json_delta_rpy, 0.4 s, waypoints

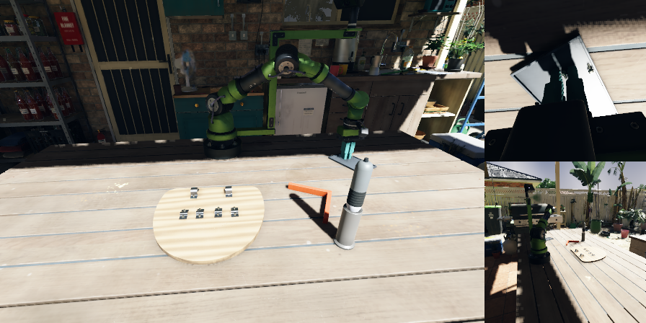R 126 500 15, 0 1 -100, -10 99 1, 9. Camera 906 29 422, -88 5 -47, 7 100 -2

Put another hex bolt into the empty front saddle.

{"arm": {"position": {"x": -0.1, "y": 0.2, "z": 0.0}, "rotation": {"roll": -0.4, "pitch": -0.3, "yaw": 0.0}, "grip": 0.04}}
